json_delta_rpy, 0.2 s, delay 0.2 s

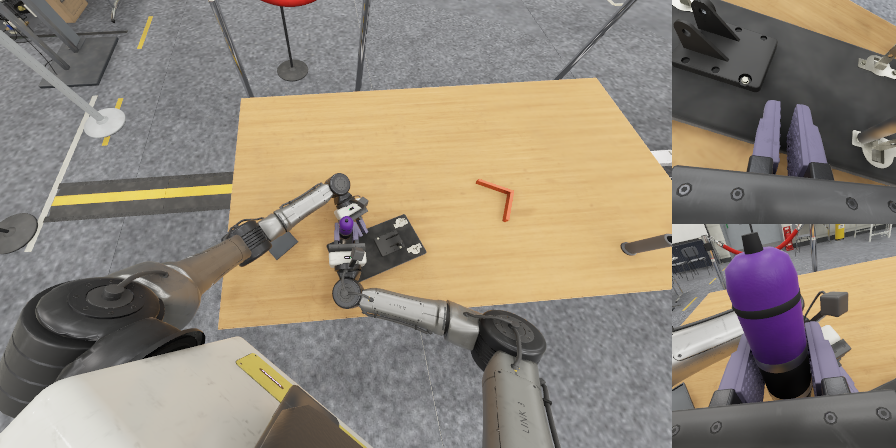R 402 130 931, 81 59 3, 59 -81 0, 36. L 468 104 795, -35 -82 -45, -92 40 0, 11. Base. Head 34 68. Camera 207 31 1515, 30 20 -93, 56 -83 0

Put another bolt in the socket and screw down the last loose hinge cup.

{"right": {"position": {"x": 0.3, "y": 0.1, "z": -1.3}, "grip": 0.00}}
